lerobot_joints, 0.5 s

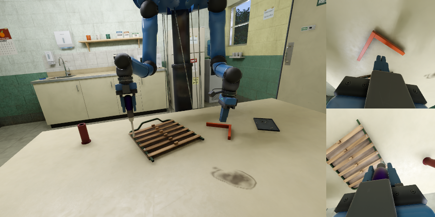R joints 15 12 97 4 -97 -25, 531 -321 175, 19 2 -98, 18 -98 1, 39. L joints -6 10 81 9 -90 96, 492 139 72, 1 -15 -99, 100 0 1, 2. Torso joints 774. Base. Camera 1224 -130 412, -94 -4 -33, -2 100 -8
{"right_j1.pos": 15.3, "right_j2.pos": 11.5, "right_j3.pos": 96.7, "right_j4.pos": 4.1, "right_j5.pos": -97.5, "right_j6.pos": -24.6, "right_grip.pos": 42, "left_j1.pos": -5.9, "left_j2.pos": 9.5, "left_j3.pos": 81.0, "left_j4.pos": 8.7, "left_j5.pos": -89.7, "left_j6.pos": 96.1, "left_grip.pos": 2, "t1.pos": 774.4, "forward.pos": 0.0, "left.pos": 0.0, "turn_left.pos": 0.0}

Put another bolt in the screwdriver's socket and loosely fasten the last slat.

{"right_j1.pos": 10.2, "right_j2.pos": 9.5, "right_j3.pos": 98.9, "right_j4.pos": -2.5, "right_j5.pos": -95.5, "right_j6.pos": -21.5, "right_grip.pos": 31, "left_j1.pos": -5.9, "left_j2.pos": 9.5, "left_j3.pos": 80.9, "left_j4.pos": 8.7, "left_j5.pos": -89.7, "left_j6.pos": 96.1, "left_grip.pos": 0, "t1.pos": 774.4, "forward.pos": 0.0, "left.pos": -0.1, "turn_left.pos": 0.0}
